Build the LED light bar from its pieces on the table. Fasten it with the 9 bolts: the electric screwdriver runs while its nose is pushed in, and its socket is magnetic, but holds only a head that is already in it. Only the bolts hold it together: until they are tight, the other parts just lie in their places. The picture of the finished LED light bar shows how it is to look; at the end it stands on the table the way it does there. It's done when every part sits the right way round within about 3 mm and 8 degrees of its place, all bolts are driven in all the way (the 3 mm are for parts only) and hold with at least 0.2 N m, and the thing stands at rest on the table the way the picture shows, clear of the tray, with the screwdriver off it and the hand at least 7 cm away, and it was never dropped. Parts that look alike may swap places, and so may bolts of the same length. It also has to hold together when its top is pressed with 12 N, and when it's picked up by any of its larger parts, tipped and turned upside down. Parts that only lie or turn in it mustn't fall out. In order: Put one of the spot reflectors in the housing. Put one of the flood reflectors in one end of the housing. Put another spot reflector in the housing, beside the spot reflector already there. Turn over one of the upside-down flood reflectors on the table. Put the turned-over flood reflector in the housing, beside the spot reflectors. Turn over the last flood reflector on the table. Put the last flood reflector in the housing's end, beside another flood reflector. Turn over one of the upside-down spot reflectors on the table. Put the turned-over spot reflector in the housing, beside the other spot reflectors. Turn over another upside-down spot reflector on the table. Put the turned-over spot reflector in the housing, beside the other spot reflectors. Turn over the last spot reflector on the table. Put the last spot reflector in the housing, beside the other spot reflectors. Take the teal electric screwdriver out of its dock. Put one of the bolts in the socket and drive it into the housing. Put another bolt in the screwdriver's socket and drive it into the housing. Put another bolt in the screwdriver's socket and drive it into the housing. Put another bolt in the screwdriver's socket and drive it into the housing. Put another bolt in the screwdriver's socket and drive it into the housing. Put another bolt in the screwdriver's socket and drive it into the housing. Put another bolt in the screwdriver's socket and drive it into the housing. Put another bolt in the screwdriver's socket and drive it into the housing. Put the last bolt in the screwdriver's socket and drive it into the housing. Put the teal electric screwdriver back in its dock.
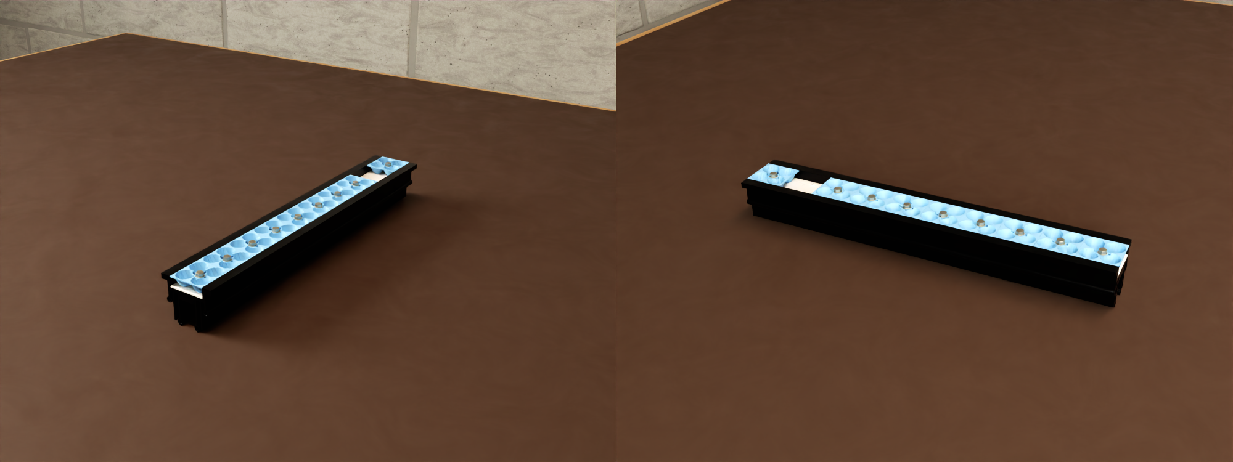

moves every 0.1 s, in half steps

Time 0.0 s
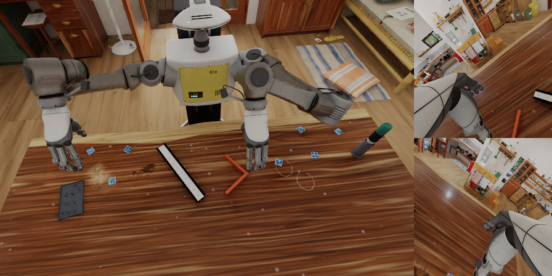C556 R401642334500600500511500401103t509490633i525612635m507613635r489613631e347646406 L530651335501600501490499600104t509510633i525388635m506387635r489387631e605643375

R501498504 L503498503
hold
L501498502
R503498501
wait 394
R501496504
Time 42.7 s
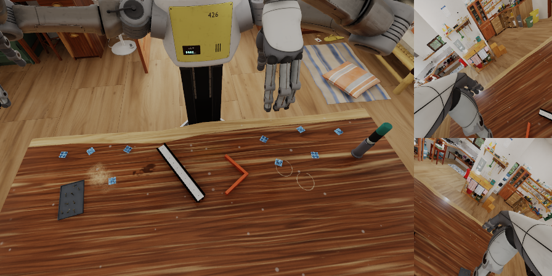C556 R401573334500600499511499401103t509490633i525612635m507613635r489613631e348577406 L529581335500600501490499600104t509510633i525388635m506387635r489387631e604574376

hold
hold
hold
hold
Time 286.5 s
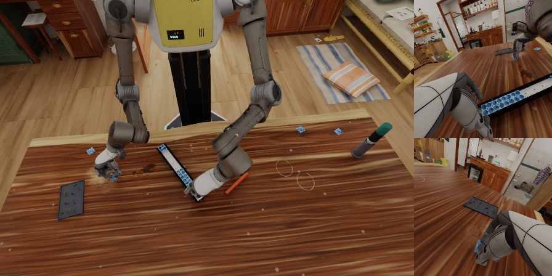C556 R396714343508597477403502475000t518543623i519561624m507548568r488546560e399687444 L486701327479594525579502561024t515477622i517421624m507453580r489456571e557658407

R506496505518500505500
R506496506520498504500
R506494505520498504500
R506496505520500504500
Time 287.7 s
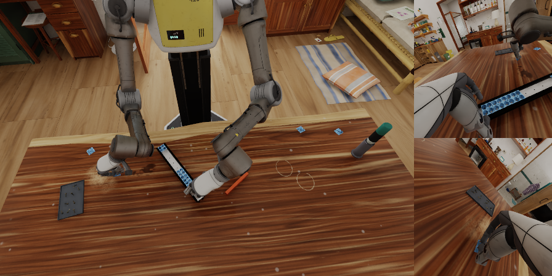C556 R399713347498599517403503475000t518543623i519561624m507548568r488546560e407683427 L486701327479594525579502561024t515477622i517421624m507453580r489456571e558658407

R506498505519500507500e562494478
R506500506519500507500e555492476
R506500505519498507500e549490476
R506500505518498505500e545488475
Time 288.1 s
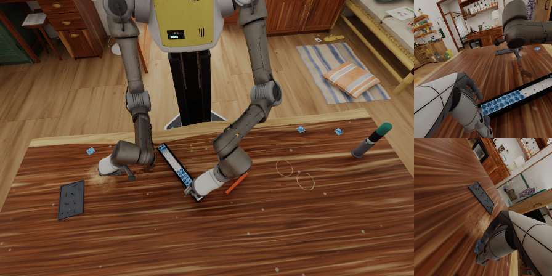C556 R399713348494594532403503475000t518543623i519561624m507548568r488546560e419682423 L486701327479594525579502561024t515477622i517421624m507453580r489456571e557658407

R506500505518500505500e543486476
R506500506519500507500e536486476
R506500506519498507500e532484475
R506502505519498507500e530484476
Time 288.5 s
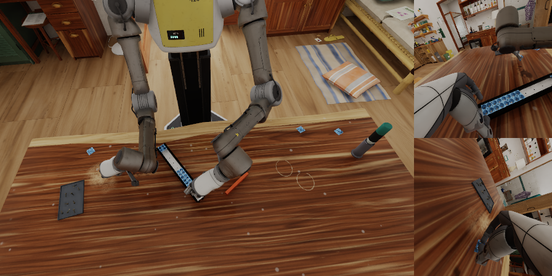C556 R400713350491589545403503475000t518543623i519561623m507548568r488546560e427679419 L486701327479594525579502561024t515477622i517421624m507453580r489456571e558658407

R504502505518500505500e528482474
R504502505518500505500e525482473
R504500505518500505500e523480474
R506500505518498505500
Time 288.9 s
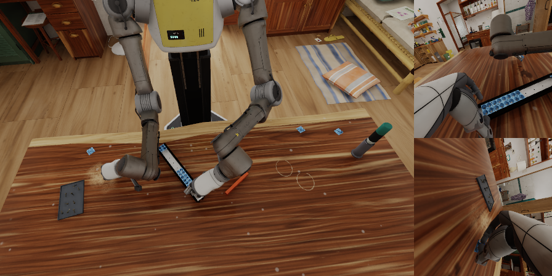C556 R401713351488582555403503475000t518543623i519561623m507548568r488546560e432676415 L486701327479594525579502561024t515477622i517421624m507453580r489456571e558658407

R506502505518498505500e519480473
R503502503519500507500
R506502505518500505500e519478473
R504500505518498505500e519478475
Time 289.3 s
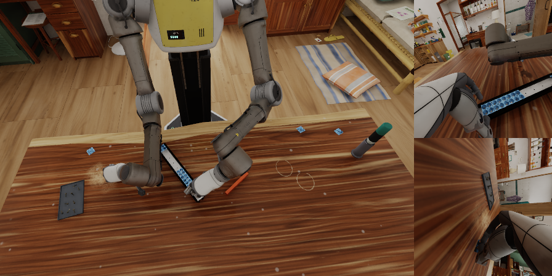C556 R402714352485572568403503475000t518543623i519561623m507548568r488546560e436672410 L486701327479594525579502561024t515477622i517421624m507453580r489456571e558658407

R504502507518498505500
R504502507516500505500e511480475
R502504508512500505500
R504506505507500502500
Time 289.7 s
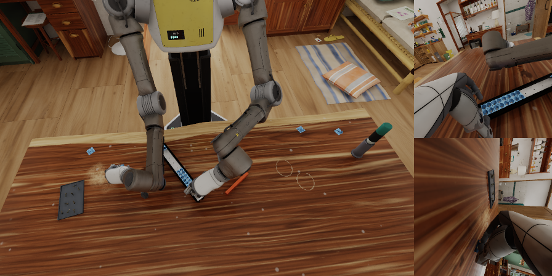C556 R403714353483564575403503475000t518543623i519561623m507548568r488546560e438669407 L486701327479594525579502561024t515477622i517421624m507453580r489456571e558658407

R501508504504500501500
R501506504
R499506504
hold
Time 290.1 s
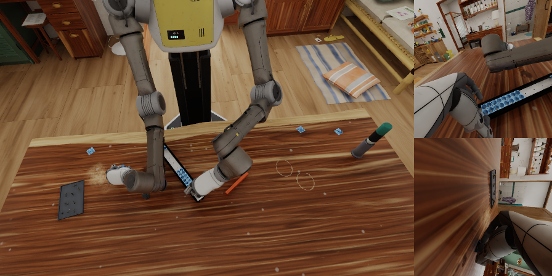C556 R403715353482561577403502475000t518542623i519561623m507548568r488546560e438669406 L486700328478594525579502561024t515477622i517421624m507453580r489456571e558658407

hold
Ri501492496
hold
Rt501509496i501493497
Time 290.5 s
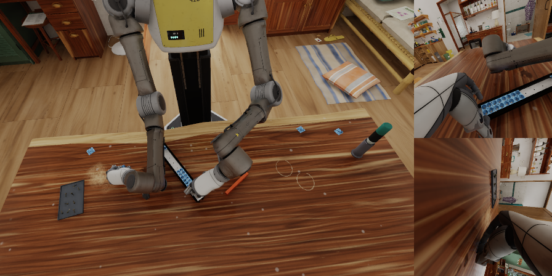C556 R403716354482561577403503475000t518542623i519560623m507548567r488546560e438669406 L486700327478594525579502561024t515477622i517421624m507453580r489456571e558658407

hold
hold
R500498500
R501500496
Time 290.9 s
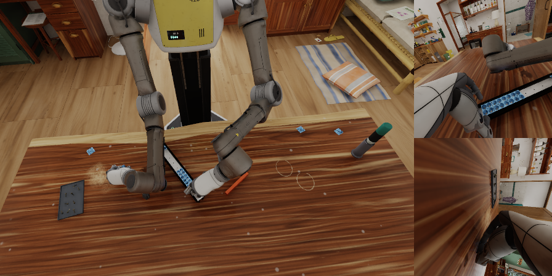C556 R403716353482561577403503475000t518542623i519560623m507548567r488546560e438669406 L486700327478594525579502561024t515477622i517421624m507453580r489456571e558658407

R502500493
R503498491
R502498493t502510496i502492497
hold
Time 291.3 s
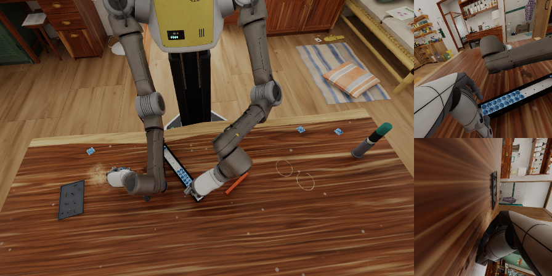C556 R404716351482561577403503475000t518542623i519560623m507548567r488546560e438667403 L486701327479594525579502561024t515477622i517421624m507453580r489456571e558658407

hold
Rt501507497i501493497
Rt500507497
Rt500507497
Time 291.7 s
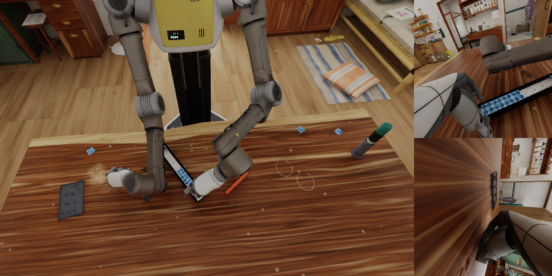C556 R404716351482561577403503475000t519546622i520557623m507548567r488546560e438667403 L486700327479594525579502561024t515477622i517421624m507453580r489456571e558658407

Rt500507497
Rt500507497
Rt500507497
Rt500507497
Rt500507497
Rt500507497
Rt500507497
Rt500507497
Rt500507497
Rt500507497
Rt500507497
Rt500507497
Rt500507497
Rt500507497
Rt500507497
Rt500507497
Rt500507497
Rt500507497
Rt500507497
Rt500507497
Rt500507497
Rt500507497
Rt500507497
Rt500507497
Rt500507497
Rt500507497
Rt500507497
Rt500507497
Rt500507497
Rt500507497
Rt500507497
Rt500507497
Rt500507497
Rt500507497
Rt500507497
Rt500507497
Rt500507497
Rt500507497
Rt500507497
Rt500507497
Rt500507497
Rt500507497
Rt500507497
Rt500507497
Rt500507497
Rt500507497
Rt500507497
Rt500507497
Rt500507497
Rt500507497
Rt500507497
Rt500507497
Rt500507497
Rt500507497
Rt500507497
Rt500507497
Rt500507497
Rt500507497
Rt500507497
Rt500507497
Rt500507497
Rt500507497
Rt500507497
Rt500507497
Rt500507497
Rt500507497
Rt500507497
Rt500507497
Rt500507497
Rt500507497
Rt500507497
Rt500507497
Rt500507497
Rt500507497
Rt500507497
Rt500507497
Rt500507497
Rt500507497
Rt500507497
Rt500507497
Rt500507497
Rt500507497
Rt500507497
Rt500507497
Rt500507497
Rt500507497
Rt500507497
Rt500507497
Rt500507497
Rt500507497
Rt500507497
Rt500507497
Rt500507497
Rt500507497
Rt500507497
Rt500507497
Rt500507497
Rt500507497
Rt500507497
Rt500507497
Rt500507497
Rt500507497
Rt500507497
Rt500507497
Rt500507497
Rt500507497
Rt500507497
Rt500507497
Rt500507497
Rt500507497
Rt500507497
Rt500507497
Rt500507497
Rt500507497
Rt500507497
Rt500507497
Rt500507497
Rt500507497
Rt500507497
Rt500507497
Rt500507497
Rt500507497
Rt500507497
Rt500507497
Rt500507497
Rt500507497
Rt500507497
Rt500507497
Rt500507497
Rt500507497
Rt500507497
Rt500507497
Rt500507497
Rt500507497
Rt500507497
Rt500507497
Rt500507497
Rt500507497
Rt500507497
Rt500507497
Rt500507497
Rt500507497
Rt500507497
Rt500507497
Rt500507497
Rt500507497
Rt500507497
Rt500507497
Rt500507497
Rt500507497
Rt500507497
Rt500507497
Rt500507497
Rt500507497
Rt500507497
Rt500507497
Rt500507497
Rt500507497
Rt500507497
Rt500507497
Rt500507497
Rt500507497
Rt500507497
Rt500507497
Rt500507497
Rt500507497
Rt500507497
Rt500507497
Rt500507497
Rt500507497
Rt500507497
Rt500507497
Rt500507497
Rt500507497
Rt500507497
Rt500507497
Rt500507497
Rt500507497
Rt500507497
Rt500507497
Rt500507497
Rt500507497
Rt500507497
Rt500507497
Rt500507497
Rt500507497
Rt500507497
Rt500507497
Rt500507497
Rt500507497
Rt500507497
Rt500507497
Rt500507497
Rt500507497
Rt500507497
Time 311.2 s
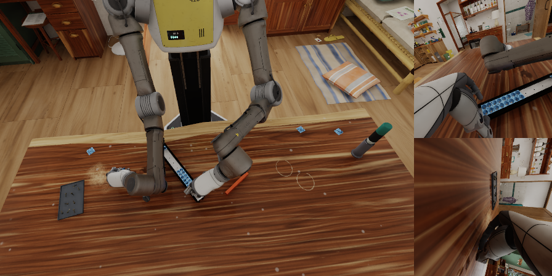C556 R404716351482561577403503475000t519546622i520557623m507548567r488546560e438667403 L486701327479594525579502561024t515477622i517421624m507453580r489456571e558658407

Rt500507497
Rt500507497
Rt500507497
Rt500507497
Rt500507497
Rt500507497
Rt500507497
Rt500507497
Rt500507497
Rt500507497
Rt500507497
Rt500507497
Rt500507497
Rt500507497
Rt500507497
Rt500507497
Rt500507497
Rt500507497
Rt500507497
Rt500507497
Rt500507497
Rt500507497
Rt500507497
Rt500507497
Rt500507497
Rt500507497
Rt500507497
Rt500507497
Rt500507497
Rt500507497
Rt500507497
Rt500507497
Rt500507497
Rt500507497
Rt500507497
Rt500507497
Rt500507497
Rt500507497
Rt500507497
Rt500507497
Rt500507497
Rt500507497
Rt500507497
Rt500507497
Rt500507497
Rt500507497
Rt500507497
Rt500507497
Rt500507497
Rt500507497
Rt500507497
Rt500507497
Rt500507497
Rt500507497
Rt500507497
Rt500507497
Rt500507497
Rt500507497
Rt500507497
Rt500507497
Rt500507497
Rt500507497
Rt500507497
Rt500507497
Rt500507497
Rt500507497
Rt500507497
Rt500507497
Rt500507497
Rt500507497
Rt500507497
Rt500507497
Rt500507497
Rt500507497
Rt500507497
Rt500507497
Rt500507497
Rt500507497
Rt500507497
Rt500507497
Rt500507497
Rt500507497
Rt500507497
Rt500507497
Rt500507497
Rt500507497
Rt500507497
Rt500507497
Rt500507497
Rt500507497
Rt500507497
Rt500507497
Rt500507497
Rt500507497
Rt500507497
Rt500507497
Rt500507497
Rt500507497
Rt500507497
Rt500507497
Rt500507497
Rt500507497
Rt500507497
Rt500506497i500494497m500500501r501500501
R500498500t500502499i500498499m500499505r501499504
R501496496t499496501i499503501m500498509r500500507
R501496491t499492501i499507501m500499507r500498509
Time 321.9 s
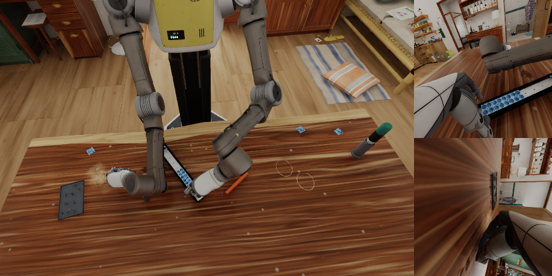C556 R404716351482561577403503475000t519545622i520558623m507547572r489545564e438666403 L486700327479594525579502561024t515477622i517421624m507453580r489456571e558658407

R502496487t499495501i499504501m500500504r500498507e489482478
R503494484t499493500i499505500m500500502
R503488484t500498500i500501500m500500502
R503482484497500499500t499495500i499504500m500500502
